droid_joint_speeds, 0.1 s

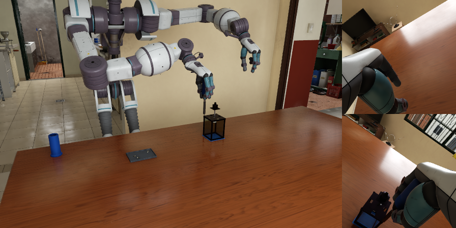R joints 82 0 -82 102 17 -98 83, 599 299 209, 14 5 -99, 98 10 15, 17, tips 21 37 152, 33 76 154, 9 74 154. L joints 90 111 -81 118 76 -44 27, 476 648 295, 0 0 -100, -98 -18 0, 19, tips 21 -31 153, 23 -85 155, 8 -54 93. Torso joints 502. Base. Camera 1620 -302 522, -87 36 -33, 39 92 0

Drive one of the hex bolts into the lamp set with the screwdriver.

[-0.01, 0.00, -0.01, 0.02, -0.01, -0.02, 0.01, 0.98, 0.000, 0.000, 0.000, 0.000, 0.000, 0.000, 0.000, 0.000, 0.000, 0.00, 0.00, 0.00, 0.00, 0.00, 0.00, 0.00, 0.85, 0.000, 0.000, 0.000, 0.000, 0.000, 0.000, 0.000, 0.000, 0.000, 0.000, 0.000, 0.000, 0.00]
